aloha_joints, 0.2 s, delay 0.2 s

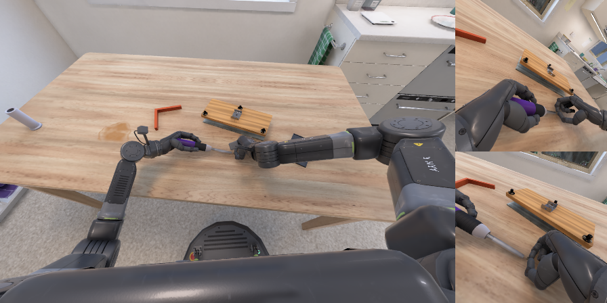R joints 78 40 -109 116 18 -57 117, 450 -62 -2, 5 38 -93, 100 -9 1, 0, tips 18 39 106, 19 52 108, 7 43 71, -10 41 63, -21 39 57. L joints 14 22 -8 99 78 -62 29, 465 98 52, -18 -92 -34, -97 12 19, 23, tips 15 -26 124, 23 -64 125, 6 -65 125, -11 -43 56, -22 -42 51. Torso joints 247. Base. Head -3 53. Camera 106 -4 561, 53 -4 -84, -6 -100 1
[0.240, 0.387, -0.133, 1.734, 1.355, -1.074, 0.508, 0.24, 0.015, -0.026, 0.124, 0.023, -0.064, 0.125, 0.006, -0.065, 0.125, -0.011, -0.043, 0.056, -0.022, -0.042, 0.051, 1.363, 0.691, -1.903, 2.029, 0.310, -0.992, 2.048, 0.00, 0.018, 0.039, 0.106, 0.019, 0.052, 0.108, 0.007, 0.043, 0.071, -0.010, 0.041, 0.063, -0.021, 0.039, 0.057, 0.247, 0.000, 0.000, 0.000, -0.059, 0.922]

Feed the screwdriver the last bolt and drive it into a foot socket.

[0.242, 0.389, -0.135, 1.737, 1.348, -1.075, 0.513, 0.08, 0.016, -0.051, 0.116, 0.021, -0.051, 0.120, 0.006, -0.056, 0.122, -0.010, -0.043, 0.056, -0.021, -0.041, 0.051, 1.360, 0.675, -1.897, 2.029, 0.312, -1.008, 2.051, 0.00, 0.019, 0.042, 0.104, 0.020, 0.049, 0.106, 0.007, 0.043, 0.068, -0.010, 0.041, 0.060, -0.021, 0.041, 0.055, 0.247, 0.000, 0.000, 0.000, -0.059, 0.922]
